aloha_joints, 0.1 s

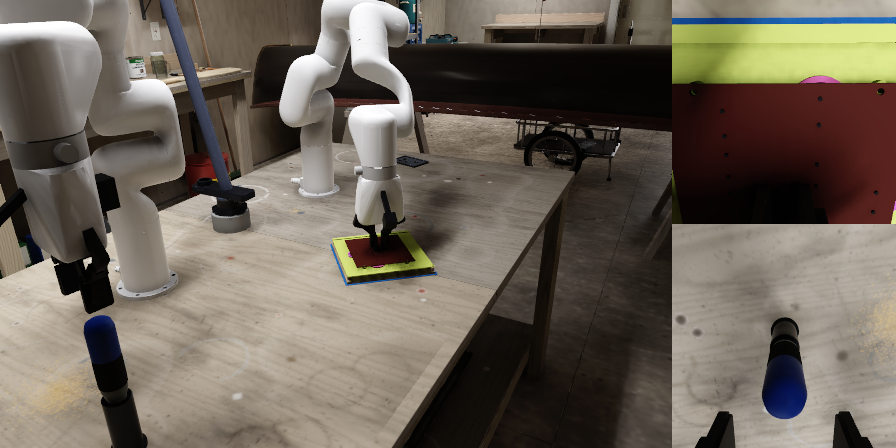R joints -21 -2 -22 114 -1 68 -123, 399 -650 258, 1 0 -100, -99 17 -1, 56. L joints 5 25 36 122 -23 40 8, 438 12 50, 0 0 -100, -75 -67 0, 14. Camera 950 -951 555, -50 77 -39, 85 53 -4
[0.085, 0.437, 0.629, 2.128, -0.405, 0.697, 0.139, 0.16, -0.362, -0.035, -0.390, 1.992, -0.013, 1.181, -2.143, 0.63]

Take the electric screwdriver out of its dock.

[0.074, 0.417, 0.641, 2.130, -0.386, 0.711, 0.125, 0.16, -0.362, -0.035, -0.390, 1.992, -0.013, 1.181, -2.143, 0.63]
